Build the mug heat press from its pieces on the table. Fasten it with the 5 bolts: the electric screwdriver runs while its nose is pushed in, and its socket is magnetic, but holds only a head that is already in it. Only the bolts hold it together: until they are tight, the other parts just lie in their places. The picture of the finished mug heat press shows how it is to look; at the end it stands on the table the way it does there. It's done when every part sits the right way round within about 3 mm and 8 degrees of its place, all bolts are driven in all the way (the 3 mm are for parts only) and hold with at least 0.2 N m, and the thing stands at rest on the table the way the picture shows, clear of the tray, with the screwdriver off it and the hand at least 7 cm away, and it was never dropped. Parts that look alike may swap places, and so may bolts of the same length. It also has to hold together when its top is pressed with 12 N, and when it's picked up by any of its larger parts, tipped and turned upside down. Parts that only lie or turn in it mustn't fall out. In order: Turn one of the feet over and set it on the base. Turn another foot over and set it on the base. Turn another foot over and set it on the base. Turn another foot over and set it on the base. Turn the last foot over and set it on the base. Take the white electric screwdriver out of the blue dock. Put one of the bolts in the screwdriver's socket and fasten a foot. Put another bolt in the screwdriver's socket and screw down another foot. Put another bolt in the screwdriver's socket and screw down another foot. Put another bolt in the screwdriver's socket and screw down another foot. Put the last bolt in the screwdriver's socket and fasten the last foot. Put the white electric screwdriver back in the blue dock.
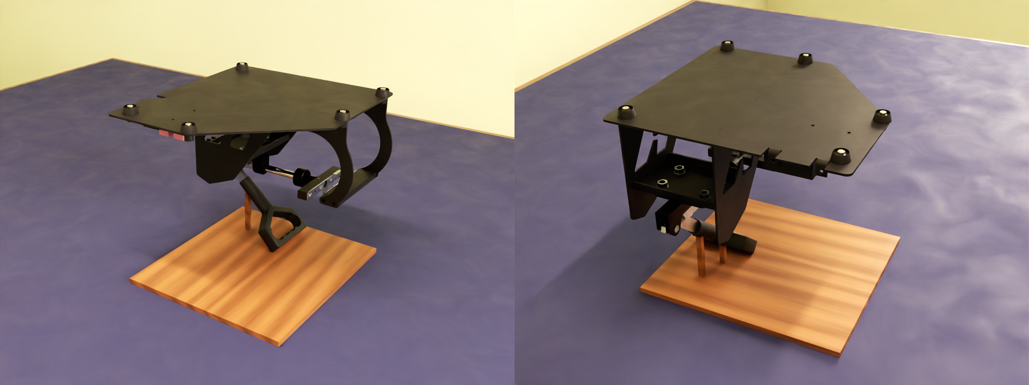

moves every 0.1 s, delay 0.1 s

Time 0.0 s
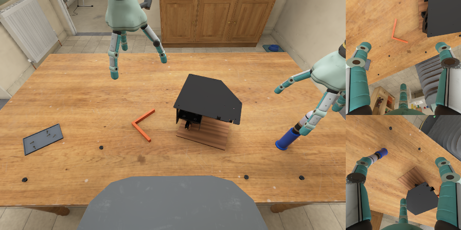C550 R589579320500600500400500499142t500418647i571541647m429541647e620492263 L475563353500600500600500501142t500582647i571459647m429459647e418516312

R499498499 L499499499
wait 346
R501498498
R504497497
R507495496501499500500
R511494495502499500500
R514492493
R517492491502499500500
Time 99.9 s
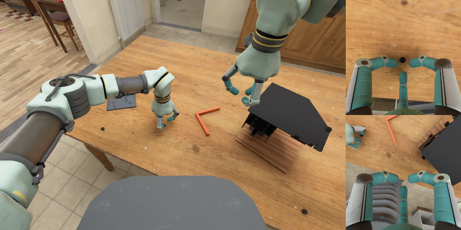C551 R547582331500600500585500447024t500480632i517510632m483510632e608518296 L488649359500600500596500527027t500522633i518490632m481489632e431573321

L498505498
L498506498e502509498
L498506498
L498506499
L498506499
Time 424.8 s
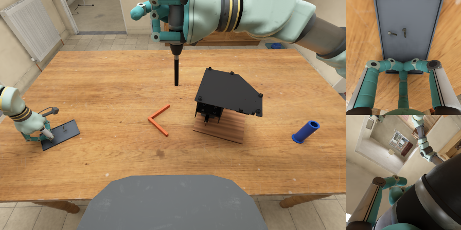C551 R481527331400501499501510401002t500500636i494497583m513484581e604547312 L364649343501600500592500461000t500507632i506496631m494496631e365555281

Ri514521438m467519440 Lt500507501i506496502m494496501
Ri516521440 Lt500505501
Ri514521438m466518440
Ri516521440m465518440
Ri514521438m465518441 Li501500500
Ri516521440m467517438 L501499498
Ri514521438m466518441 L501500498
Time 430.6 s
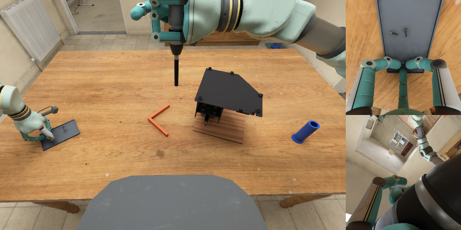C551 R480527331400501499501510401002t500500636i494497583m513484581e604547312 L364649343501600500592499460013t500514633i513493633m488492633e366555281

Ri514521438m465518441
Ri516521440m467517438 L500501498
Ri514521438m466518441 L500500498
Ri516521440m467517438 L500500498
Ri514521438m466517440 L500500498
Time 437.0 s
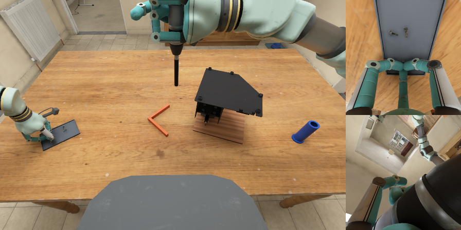C551 R481527331400501499501510401002t500500636i494497583m513484581e604547312 L364651343501600500592499460000t500508632i507496632m494496631e366556281

Ri514521438m466517441 L505485499
Ri516521440m465518440 L510479499500501498500
Ri514521438m467517438 L520474499501502495500
Ri516521440m465518440 L530470498501503492500
Ri514521438m466518440 L539468496502504489500
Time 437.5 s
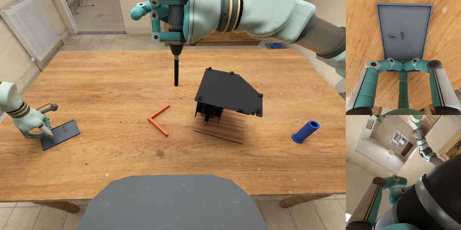C551 R481527331400501499501510401002t500500636i494497583m513484581e604547312 L367644343504600501591497459000t500508632i507496632m494496631e365553280

Ri516521440 L544467494502505486500
Ri514521438m465518440 L550466494502506482500
Ri516521440m465518441 L556465496503507480500
Ri514521438m467517438 L560465497503508477500
Ri516521440m466518441 L561465497504509476500
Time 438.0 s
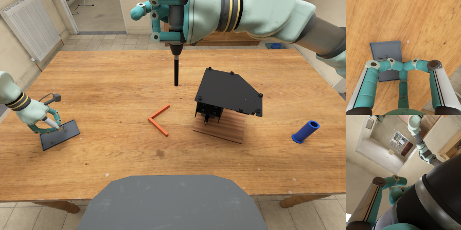C551 R480527331400501499501510401002t500500636i494497583m513484581e604547312 L387631342526597503585479452000t500508632i507496632m494496631e362550274

Ri514521438m467517438 L561465496505509474500
Ri516521440m466517440 L560464495505509474500
Ri514521438m465518440 L559464494506509473500e500503499
Ri516521440m467517438 L559465494506509473500
Ri514521438m465518440 L560466495507509473500
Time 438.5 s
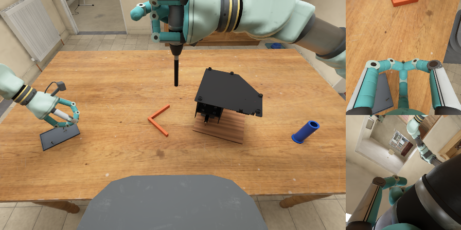C551 R480527331400501499501510401002t500500636i494497583m513484581e604547312 L413617341558581503566455439000t500508632i507496632m494496631e361551272

Ri516521440m466518440 L561468496508508473500
Ri514521438 L560468495508508474500
Ri516521440m465518440 L559467494509507474500
Ri514521438m465518441 L560465493509507476500e505511511
Ri516521440m467517438 L561464494509506477500
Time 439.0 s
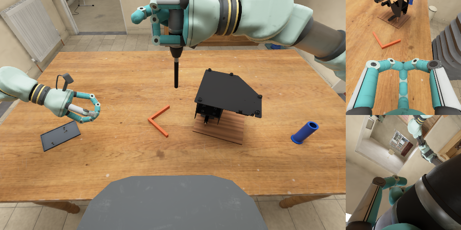C551 R484531330400501499501510401002t500500636i494497583m513484581e608552311 L442608338584554503539443427000t500508632i507496632m494496631e365559272

Ri514521438m466518441 L562464495509505479500
Ri516521440m467517438 L562464495509504480500
Ri514521438m466517440 L564466494509504481500
R501500498i516521440m465518440 L565469494508503482500e517516525
R500501498i514521438m467517438 L563472494507502484500
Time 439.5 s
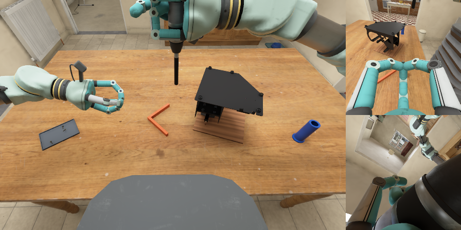C551 R480526331400501499501510401002t500500636i494497583m513484581e603546312 L463587337596528501517445418000t500508632i507496632m494496631e365558279

R499503498i516521440m465518440 L559476494506501487500
R498505498i514521438m466518440 L554482495505501490500e522523525
R497506498i516521440 L549487496504500492500
R497505499i514521438m465518440 L543492498503500494500
R497505499i516521440m465518441 L537496498
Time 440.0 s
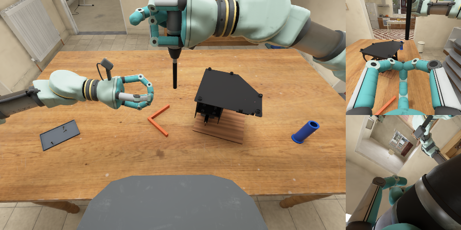C551 R479529331400501499501510401002t500500636i494497583m513484581e603548312 L486580336599512501507449414000t500508632i507496632m494496631e372567289

R497505499i514521438m467517438 L528499498
R497505499i516521440m466518441 L520499498
R497503499i514521438m467517438 L512500498
R497502498i516521440m466517440 L508500499
Ri514521438m465518440
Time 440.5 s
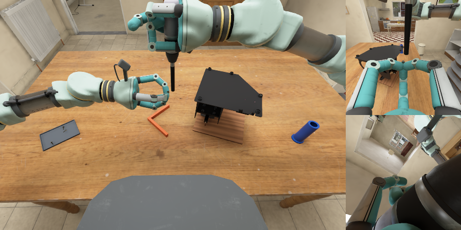C551 R478531331400501499501510401002t500500636i494497583m513484581e602550313 L496580336600510501506450414000t500508632i507496632m494496631e378570295

Ri516521440m467517438
Ri514521438m465518440
Ri516521440m466518440
Ri514521438
R500498499i516521440m465518440
Ri514521438m466518441
Ri516521440m465518440
Ri514521438m466519440
Ri516521440m467518440
Ri514521438m466517441
Ri516521440m465518440
Ri514521438m467517438
Ri516521440m465518440
Ri514521438m466518440
Ri516521440
Ri514521438m465518440
Ri516521440m466518441
Ri514521438m465518440
Ri516521440m466519440
Ri514521438m467518440
Ri516521440m466517441
Ri514521438m465518440
Ri516521440m467517438
Ri514521438m465518440
Ri516521440m466518440
Ri514521438
Ri515521440m465518440
Ri514521438m466518441
Ri516521440m465518440
Ri514521438m466519440
Ri515521440m467518440
Ri514521438m466519440
Ri516521440m466518441
R500499498i514521438m467517438
R499500499i515521440m465518441
R498500500i514521438m467517438
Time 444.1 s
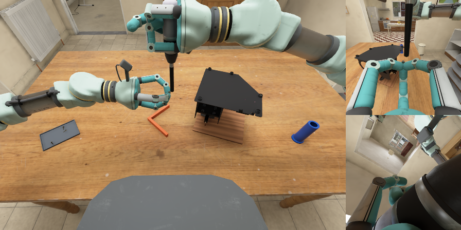C551 R478532331400501499501510401002t500500636i494497583m513484581e602550313 L496580336599510501506450414000t500508632i507496632m494496631e379570296

R497500500i515521440m466519440
R497501501i514521438m465518440
R497501501i515521440m466518441
R498501501i514521438m465518440
R498500500i515521440m467517438
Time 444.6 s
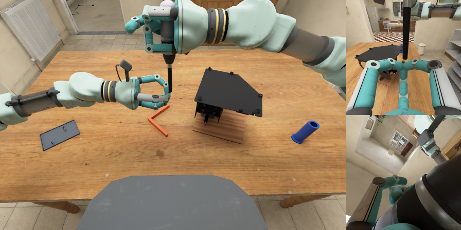C551 R476533332400501499501510401002t500500636i494497583m513484581e601550314 L496580336599510501506450414000t500508632i507496632m494496631e379570296

R499500500i514521438m466518441
Ri515521440m467517438
Ri514521438m466518441
R500498498i515521440m465518440
Ri514521438m466519440
Ri515521440m465518440
Ri514521438m466519440
Ri515521440m466518440
Ri514521438m467517438
Ri515521440m466518441
Ri514521438m467517438
Ri515521440m466519440
Ri514521438m465518440
Ri515521440m466519440
Ri514521438m465518440
Ri515521440m467517438
Ri514521438m466518441
Ri515521440m467517438
Ri514521438m466517440
Ri515521440m465518440
Ri514521438m467517438
Ri515521440m465518440
Ri514521438m466518440
Ri515521440
Ri514521438m465518440
Ri515521440m466518441
Ri514521438m465518440
Ri515521440m466519440
Ri514521438m467518440
R500498499i515521440m466519440
R501498500i514521438m466518441
Ri515521440m467517438
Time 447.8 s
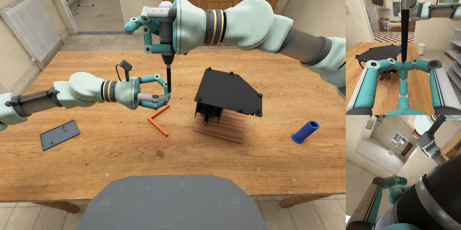C551 R476533333400501499501510401002t500500636i495497583m513484581e600551314 L496580336599510501506450414000t500508632i507496632m494496631e379570296

R501498500i514521438m465518441
Ri515521440m467517438
Ri514521438m466519440
Ri515521440m465518440
Ri514521438m466518441
Ri515521440m465518440
Ri514521438m467517438
Ri515521440m466518441
Ri514521438m467517438
Ri515521440m466518441
Ri514521438m465518440
Ri515521440m466519440
Ri514521438m465518440
Ri515521440m466519440
Ri514521438m466518440
Ri515521440m467517438
Ri514521438m466518441
Ri515521440m467517438
Ri514521438m466519440
Ri515521440m465518440
Ri514521438m466519440
Ri515521440m465518440
Ri516521440m467517438
Ri515521440m466518441
Rm467517438
Rm466517440
Rm465518440
Rm467517438
Rm465518440
Rm466518440
R500499498
R500500498m465518440
R500501498m466518441
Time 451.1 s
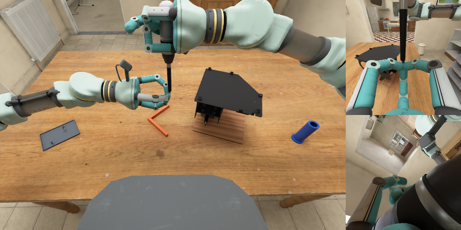C551 R476533333400501499501510401002t500500636i495497583m513484581e600551314 L496580336599510501506450414000t500508632i507496632m494496631e379570296

R500501498m465518440
R500501498m466519440
R499501498m467518440
R499502498m466519440
R499502498m466518441
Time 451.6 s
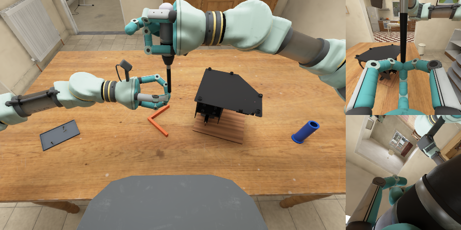C551 R476534333400501499501510401002t500500636i495497583m513484581e600552314 L496580336599510501506450414000t500508632i506496632m494496631e379570296

R499503498m467517438
Rm465518441
R500502498m467517438
R500501498m466519440
R500501498m465518440
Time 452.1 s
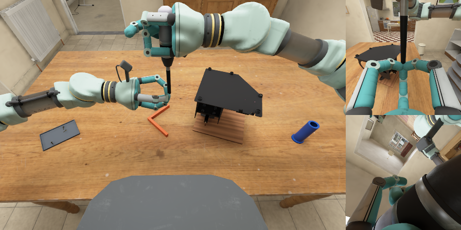C551 R475535333400502499501510401002t500500636i494497583m513484581e600552314 L496581336599510501506450414000t500507632i506495632m493496632e379570296

R500502498m466518441
R499502497m465518440 Lm504503497
R499502497m467517438 Lt500497498i495504496m505503497
R498502498m466518441 Li494505495m506504496
Rm467517438 Lt500496497m507504496
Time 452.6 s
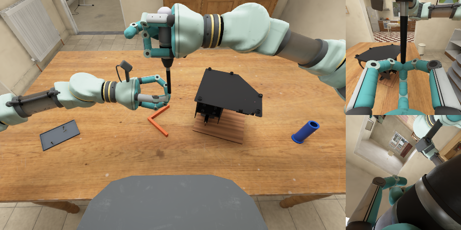C551 R475536333400502499501510401002t500500636i494497583m513484581e600551314 L496581336599510501506450414000t500507632i506495632m493496632e379570296

R499502499m466518441 Li493505495m507504495
R499502498m465518440
Rm466519440
Rm465518440
Rm466519440
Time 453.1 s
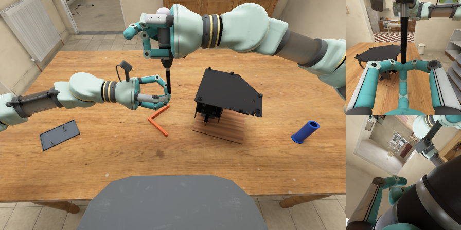C551 R475536333400503499501510401002t500500636i495497583m513484581e599551314 L496581336600510501506450414000t500507632i505495632m492495632e379570296

R500500498m466518440
R501498498m467517438
R503495498m466518441
R504493498m467517438
R503491498m466519440
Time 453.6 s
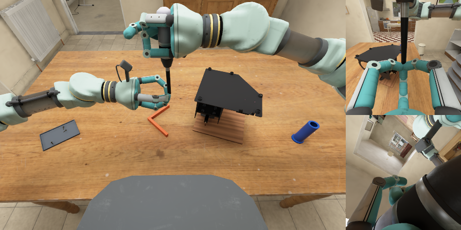C551 R475536333400503499502510401002t500500636i495497583m513484581e600551314 L496581336600510501506450414000t500507632i505495632m492495632e379570296

R503489498m465518440
R502487498m466519440 Lt500495497
R501485499m465518440 Lt500497498i497503497m505502498
R501487499m467517438
Rm466518441 Li496503497
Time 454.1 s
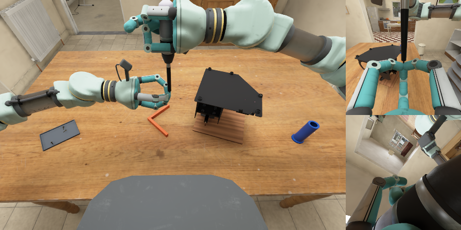C551 R476532333400501499501510401002t500500636i495497583m513484580e600550314 L496580336600510501506450414000t500508632i505496632m493496632e379570296

Rm467517438 Lt500496497i495504496m506503496
R500498498m466518441 Lt500495497i494504495
R500499498m465518440 Li494505495m507504496
Rm466518441 Lm507504495
Rm467517438 Lt500495496i493505494
Rm466518441 Lt500494496
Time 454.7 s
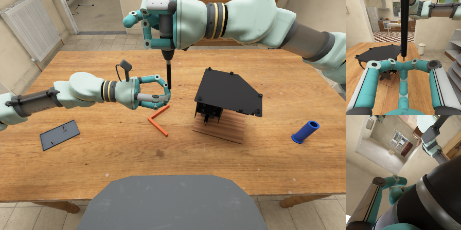C551 R476531333400501499501510401002t500500636i495497583m513484580e600549314 L496580336599510501506450414000t500508632i505496633m494497632e379570296

Rm467517438
Rm466518441
Rm466518440
Rm466518441
Rm467517439
Rm466518441
Rm467518441
Rm464518440
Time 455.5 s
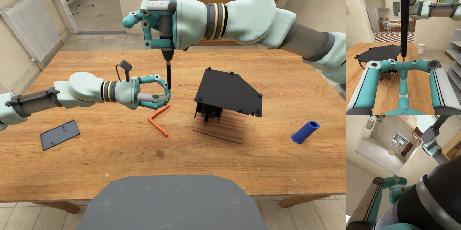C551 R476531333400501499501510401002t500500636i495497583m513484580e600549314 L496580336599510501506450414000t500507632i505496632m494497632e379570296

Rm467517438
Rm464518441
Rm467517438
Rm466519440
hold
Rm466518441
Rm465518440
Rm466518441
Rm465518440
Rm465518441
Rm467517438
Rm466518441
Rm467517438
Rm466518441
Rm465518440
Rm466518441
Rm467517438
Rm466518441
Rm467517438
Rm466518441
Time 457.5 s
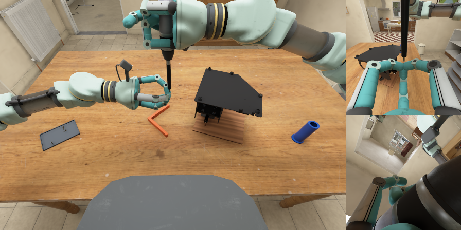C551 R476531333400501499501510401002t500500636i495497583m513484580e600549314 L496580336599510501506450414000t500507632i505496632m494497632e379570296

Rm466518440
Rm466518441
Rm467517439
Rm466518441
Rm467518441
Rm464518440
Rm467517438
Rm464518441
Rm467517438
Rm466519440
hold
Rm466518441
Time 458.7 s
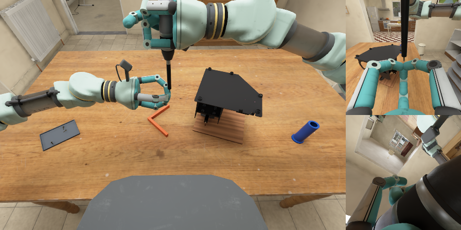C551 R476531333400501499501510401002t500500636i495497583m513484580e600549314 L496580336599510501506450414000t500507632i505496632m494497632e379570296

Rm465518440
Rm466518441
Rm465518440
Rm465518441
R501497498m467517438
R501496499m466518441
R502494501m467517438
R504493505m466518441
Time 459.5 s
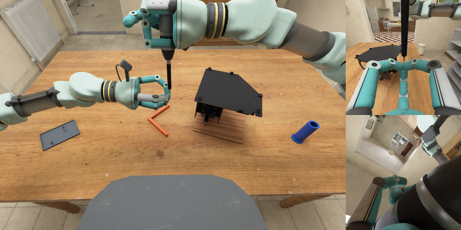C551 R476530333400501499501510401002t500500636i495497583m513484580e600549314 L496580336599510501506450414000t500507632i505496632m494497632e379570296

R508495511500502499500m465518440 L500498499t500496497i496504495m505502496
R512498519500503499500m466518441 L498498498t500499499i499502498m502501499
R519502529501505499500m467517438 L494498499t500506500i506497500m495497500
R524505538501507500500m466518441 L489497500t500507500i507497500m494496500
R530508545501510500500m467517438 L487499508498500500500
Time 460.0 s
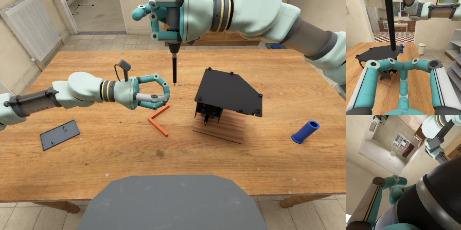C551 R480530341400501502498510401002t500500636i495497583m513484580e601550314 L495580336599510501506450414003t500510632i508495632m492496632e379570296

R533509549501513500500m466518441 L488500517496499501500m497498501
R535510551501515499500m466518440 L500501529488497502500
R536511554501516499500m466518441 L516501539480494504500
R536511554501516499500m467517439 L531502545469491505500
R536511554502517499500m466518441 L540504549461488506500e544470543
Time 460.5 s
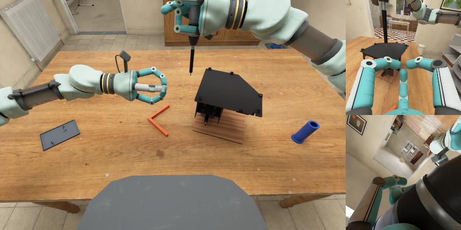C551 R494535362402501521480511403002t500500636i495497583m513484580e605555311 L495581346599513503511438422013t500514632i512493632m488493633e381569298

R535511554502517499500 L545505548455485506500
R534511553501517499500m464518440 L547505546453483506500
R532512553501516499500m467517438 L549507545453481505500
R531512554501516499500m464518441 L551509547454480505500
R530514551501514499500m467517438 L552511545459481503500
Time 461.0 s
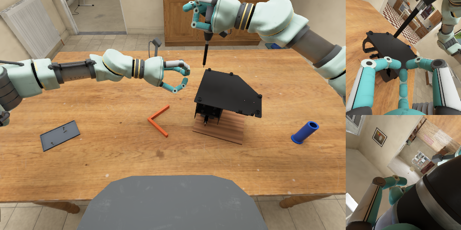C551 R512544384409501542458513410002t500500636i495497583m513484580e610562308 L517588364596525511527406478013t500515632i512493632m488493633e403560313

R530515547500512499500m466519440 L551513541466484502500
R527517538500509499500i514521439m466519441 L542513530477488501500
R521517529500507499500m466518441 L531512518
R512517519m465518440 L517508508495496501500
R505514510500503499500m466518441
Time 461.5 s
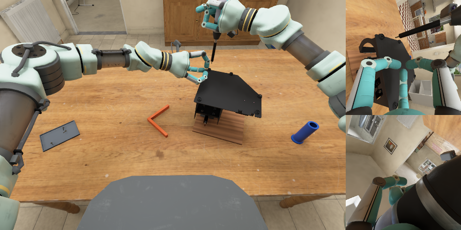C551 R523549404416501555446514417002t500500636i495497583m513484580e607564312 L535592381593533516530407520013t500515632i512493632m488493633e428552325

R500511504m465518440
R499507500m465518441
R499503499m467517438
Rm466518441
Rm467517438
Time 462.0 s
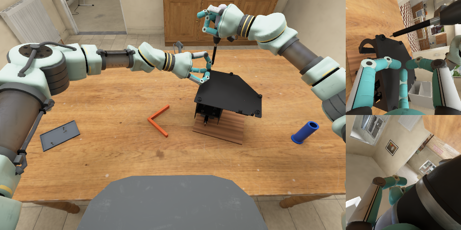C551 R524554407417501556444514418002t500500636i495497583m513484580e606568312 L536593382592534517530407521013t500515632i512493632m488493633e431552326

Rm466518441
Rm465518440
Rm466518441
Rm467517438
Rm466519440
Rm465518440
Rm466518441
Rm465518440
Rm465519441
Rm467517438
Rm466519440
Rm466518441
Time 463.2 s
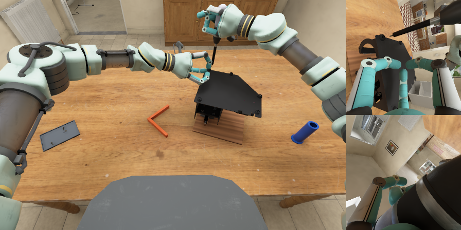C551 R524554407417501556444514418002t500500636i495497583m513484580e605568312 L536593382592534517530407521013t500515632i512493632m488493633e431552326

Rm466519440
Rm466518441
hold
Rm465518440
Rm467517438
Rm465518440
Rm467517438
Rm467518441
Rm466519441
Rm465518440
Rm467517438
Rm466518441
Rm467517439
Rm466518441
hold
Rm464518440
Rm467517438
Rm466517440
Rm465518440
Rm467517438
Rm465518440
Rm467517438
Rm467518441
Rm466519441
Rm465518440
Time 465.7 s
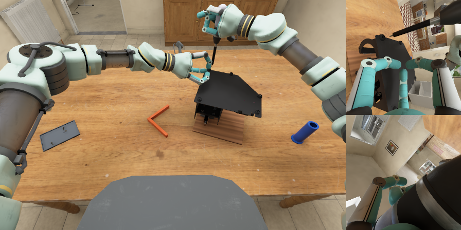C551 R524554407417501556444514418002t500500636i495497583m513484580e605568312 L536593382592534517530407521013t500515632i512493632m488493633e431552326

Rm467517438
Rm466518441
Rm467517439
R498498498m466518441
R497500499
R495502500m464518440
R494503501m467517438
R495503501m466517440
R496504500m465518440
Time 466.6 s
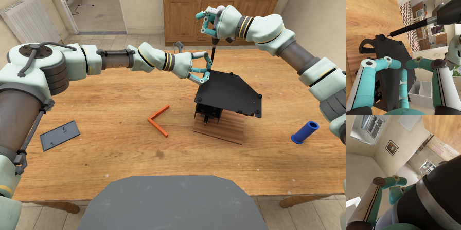C551 R523555407417501556444514418002t500500636i495497583m513484580e604568312 L536593382592534517530407521013t500515632i512493632m488493633e431552326

R498504499m466519441
R498503499m466518441
R498502499m467517438
R498501499i515521440m466518441
R499501498m467517438
